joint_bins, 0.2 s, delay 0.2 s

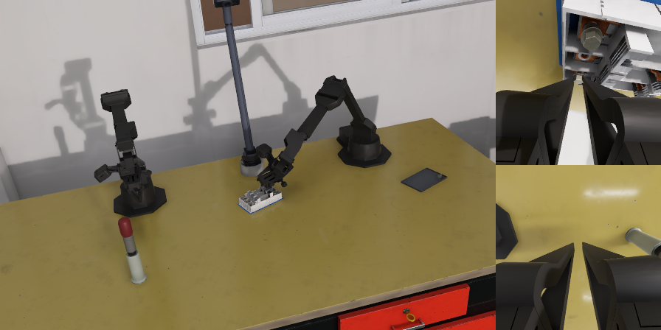R joints 3 -12 110 0 82 91, 353 -454 189, 0 0 -100, 100 4 0, 9. L joints 58 32 86 39 72 -111, 198 16 43, -55 -25 -79, 45 -89 -3, 10. Camera 1875 -343 1095, -86 15 -49, 23 97 -10

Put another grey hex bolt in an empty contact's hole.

128 128 128 128 128 128 36 128 128 128 128 128 128 97
